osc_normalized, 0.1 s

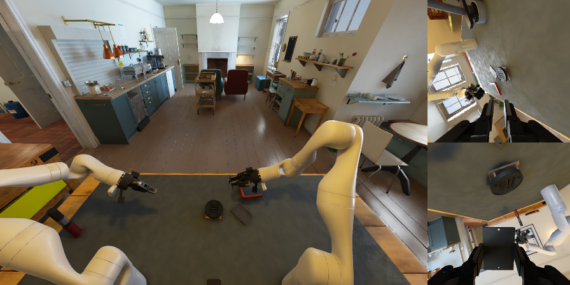R 469 -114 193, 0 94 -33, -93 12 35, 48. L 374 318 236, -1 -85 -53, 35 49 -80, 18. Camera -72 0 843, 82 0 -58, 0 -100 0

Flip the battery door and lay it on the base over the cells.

[-0.046, 0.113, 0.031, 0.102, 0.043, -0.022, 0.11, 0.036, -0.143, -0.019, -0.085, 0.130, 0.061, 0.58]
